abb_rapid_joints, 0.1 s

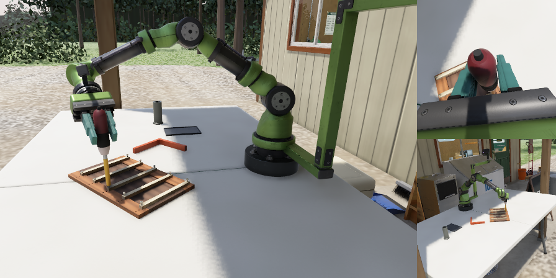R joints 11 51 9 65 5 114 18, 481 107 161, -29 78 -55, 94 35 0, 35. Camera 393 787 382, -22 -92 -33, -97 22 2
MoveAbsJ [11.5,50.9,8.7,65.2,5.3,114.2,18.4], vmax, fine, tool0;
g_MoveTo 34.9;

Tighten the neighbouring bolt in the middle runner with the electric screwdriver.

MoveAbsJ [11.5,51.1,8.8,65.4,5.4,113.8,18.3], vmax, fine, tool0;
g_MoveTo 24.9;
